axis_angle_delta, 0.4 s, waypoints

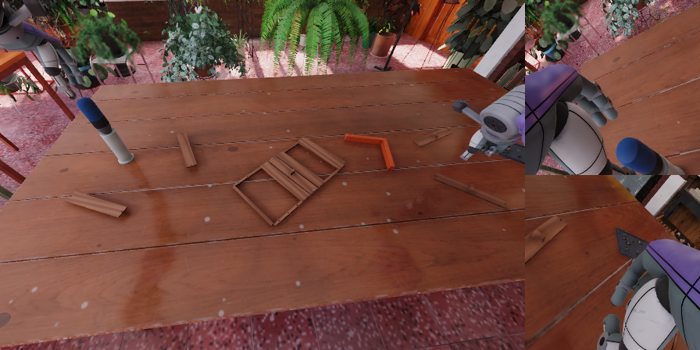R 538 -607 78, 4 -8 -100, 37 -92 9, 5, tips 17 33 107, 18 61 108, 7 44 74, -10 40 66. L 686 393 244, -1 -2 -100, -96 -28 1, 58, tips 15 -10 124, 21 -83 125, 4 -83 125, -13 -84 122. Base. Head -5 50. Camera 182 -6 479, 64 -5 -77, -8 -100 0

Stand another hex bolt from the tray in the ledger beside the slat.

right position: 0.0 0.0 0.0; gripper: 0.5; thumb: 0.0 0.0 0.0; index: 0.0 0.0 0.0; middle: 0.0 0.0 0.0; ring: 0.0 0.0 -0.1
left gripper: 5.8; thumb: 0.0 0.0 0.0; index: 0.0 0.0 0.0; middle: 0.0 0.0 0.0; ring: 0.0 0.0 0.0
base: 0.0 -1.2 0.0
head: -0.1 0.0
